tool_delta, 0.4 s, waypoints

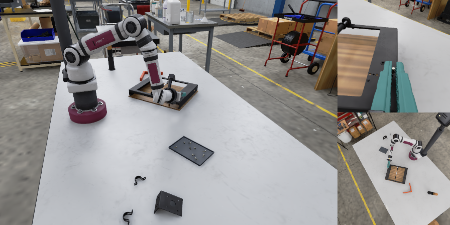R 76 508 1020, 44 36 82, 88 1 -47, 6. Camera 575, 1 52 86, 100 -1 0

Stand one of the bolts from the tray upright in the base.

R496500500500500500499
